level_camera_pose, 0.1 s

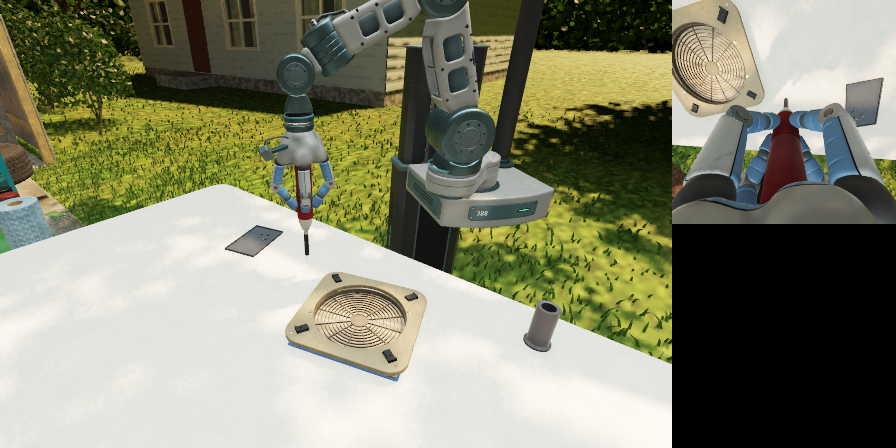R -70 324 721, 2 100 0, -15 0 99, 26, tips 0 -20 156, 23 0 156, 0 25 156, -23 0 157. Base. Camera 523, 0 47 88, 100 0 0
R482581430502600500485500599026t500500500i500500500m500500500r500500500 B500500500

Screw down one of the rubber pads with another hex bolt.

R493580424503600501470500596012t501521488i463498475m503464476r540498470
